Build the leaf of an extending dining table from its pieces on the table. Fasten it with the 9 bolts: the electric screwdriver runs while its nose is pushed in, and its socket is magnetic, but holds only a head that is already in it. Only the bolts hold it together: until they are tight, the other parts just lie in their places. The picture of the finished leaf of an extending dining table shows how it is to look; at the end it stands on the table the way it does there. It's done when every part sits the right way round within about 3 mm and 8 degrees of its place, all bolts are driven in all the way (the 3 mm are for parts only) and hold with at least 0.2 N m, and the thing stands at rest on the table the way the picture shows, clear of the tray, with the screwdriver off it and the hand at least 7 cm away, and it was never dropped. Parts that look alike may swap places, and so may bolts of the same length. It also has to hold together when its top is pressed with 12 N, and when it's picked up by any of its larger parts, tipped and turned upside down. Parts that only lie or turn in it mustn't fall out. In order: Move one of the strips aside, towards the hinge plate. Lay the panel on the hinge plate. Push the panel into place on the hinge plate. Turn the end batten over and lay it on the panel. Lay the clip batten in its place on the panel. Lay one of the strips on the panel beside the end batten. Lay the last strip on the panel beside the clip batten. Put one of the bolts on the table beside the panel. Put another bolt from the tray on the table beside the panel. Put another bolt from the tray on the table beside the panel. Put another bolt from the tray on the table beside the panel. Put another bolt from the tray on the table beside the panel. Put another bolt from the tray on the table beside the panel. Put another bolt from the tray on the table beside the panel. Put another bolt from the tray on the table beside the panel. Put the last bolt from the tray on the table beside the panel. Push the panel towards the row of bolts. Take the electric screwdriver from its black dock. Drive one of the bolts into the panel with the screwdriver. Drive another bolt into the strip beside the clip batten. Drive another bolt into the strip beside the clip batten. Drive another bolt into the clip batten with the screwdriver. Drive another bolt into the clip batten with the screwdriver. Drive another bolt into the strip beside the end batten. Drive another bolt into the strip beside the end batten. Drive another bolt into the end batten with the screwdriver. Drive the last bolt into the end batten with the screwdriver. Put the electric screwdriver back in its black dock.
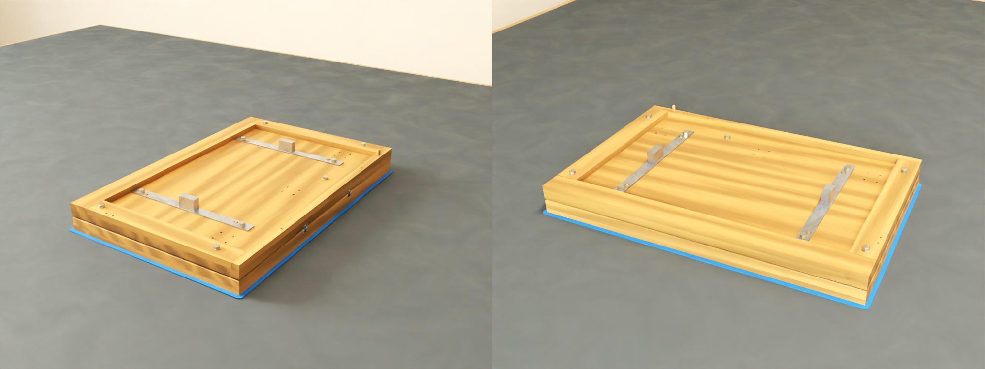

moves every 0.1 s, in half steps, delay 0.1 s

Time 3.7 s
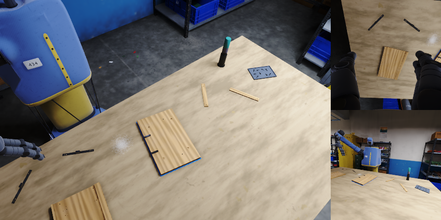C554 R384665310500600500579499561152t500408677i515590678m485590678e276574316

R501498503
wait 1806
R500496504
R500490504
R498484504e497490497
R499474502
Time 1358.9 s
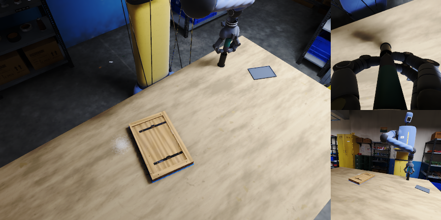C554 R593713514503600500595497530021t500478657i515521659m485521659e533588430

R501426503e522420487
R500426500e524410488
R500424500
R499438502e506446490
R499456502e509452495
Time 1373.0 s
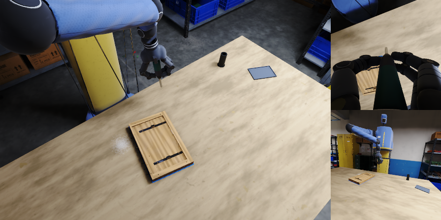C554 R495691436518598504595482523020t500478657i515521659m485521659e431566348

R476504452505514465500e332544447
R480502453505514465500
R483502452505516465500
R480504453504516463500e304562483
R479504450502516462500
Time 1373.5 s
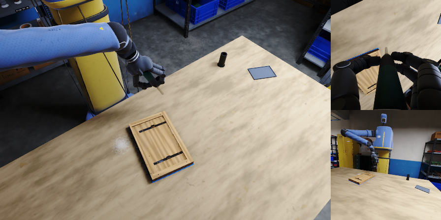C554 R491693421550587504586450508020t500478657i515521659m485521659e382580336

R478506448502516462500
R478506448501516460500
R477508445499516459500e335566539
R478508443498518458500m500487493
R480506442497518455500
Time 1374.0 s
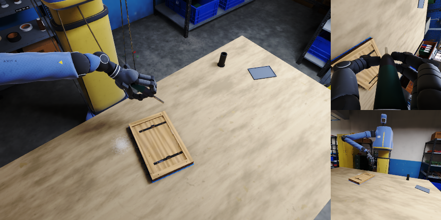C554 R486694408572569497569428497020t500478657i515521659m485521659e347593340

R477508439493520454500e403566553
R473508433490522451500
R470512430490524446500
R468514429488524445500e463584558
R472510430484524448500
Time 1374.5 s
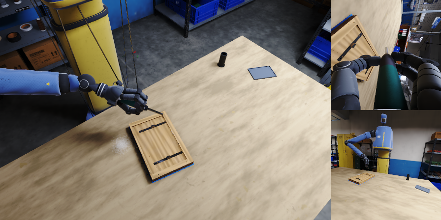C554 R479697388593530477529405493020t500478657i515520659m485521658e324613355

R480508444486520460500
R486504466490514472500
R493500484493508484500
hold
hold
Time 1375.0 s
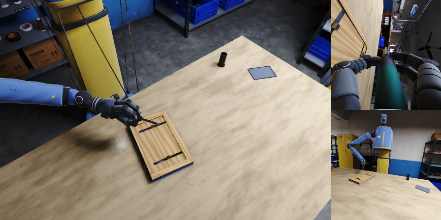C554 R475698379594508466508400498020t500478657i515520659m485521658e323623362

R501498503500502500500
hold
R501496503
hold
hold
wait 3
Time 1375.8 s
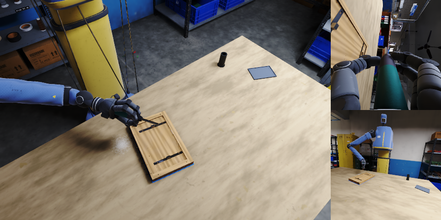C554 R475698379594507466507400498020t500478657i515520659m485521658e324625363

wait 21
Rm500488494
hold
hold
hold
hold
hold
hold
hold
hold
hold
hold
hold
hold
hold
hold
hold
hold
hold
hold
hold
R498498504502500501500
R492500503507500503500
R482504501513500505500e484476491
R463508500527498509500
R444514499540496512500
R430520497550496516500t500515492
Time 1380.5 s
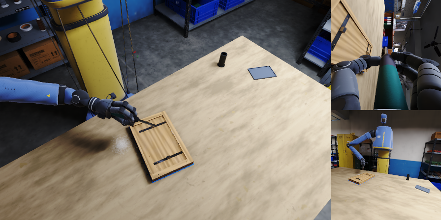C554 R470700379593516468511402484020t500478657i515520659m485521658e320620362

R426520496553494517500e429408478
R425522493557494519500
R425524493557494519500
R426522491557494519500
R424524491558494521500e449414492
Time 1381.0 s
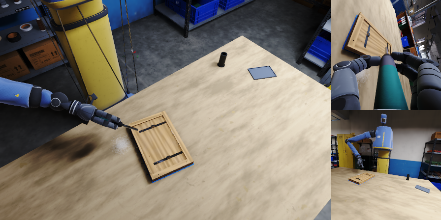C554 R451707377590541485525423441020t500478657i515520659m485521658e303600358

R424524491557494523500
R426524491556494523500
R428522490554494522500
R432520492550494520500e484460496
R448516494541496517500
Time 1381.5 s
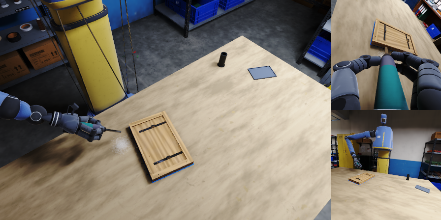C554 R430716375581557516538470413020t500478657i515520659m485521658e291581357

R467510497528496511500
R485504500515496506500
hold
hold
R501496503499500502500
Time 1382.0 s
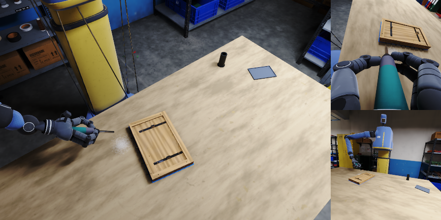C554 R425718375578558525541484410020t500478657i515520659m485521658e291579357

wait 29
Rm500488495
hold
hold
hold
hold
hold
hold
hold
hold
hold
hold
hold
hold
hold
hold
hold
hold
hold
hold
hold
hold
hold
hold
hold
hold
hold
hold
R505498504
R510502506
R522510509
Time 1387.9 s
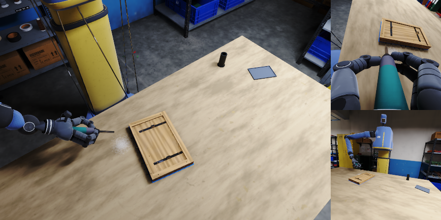C554 R426718375577558525541484410020t500478657i515520659m485521658e291579356

R531516513497500501500
R537520515
R537522515497500501500
R530522512497500501500e533524492
R521520511
